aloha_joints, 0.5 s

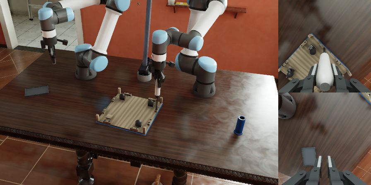R joints -34 -29 122 93 90 26, 371 -466 276, 1 0 -100, 87 50 1, 11. L joints 20 -13 121 109 90 -31, 370 163 214, 0 1 -100, 79 62 1, 30. Camera 1724 401 1075, -80 -20 -56, -25 97 1
[0.355, -0.221, 2.112, 1.898, 1.576, -0.549, 0.35, -0.587, -0.512, 2.128, 1.621, 1.568, 0.461, 0.13]

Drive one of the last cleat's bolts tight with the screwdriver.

[0.355, -0.221, 2.112, 1.897, 1.576, -0.549, 0.24, -0.587, -0.512, 2.128, 1.621, 1.568, 0.461, 0.13]
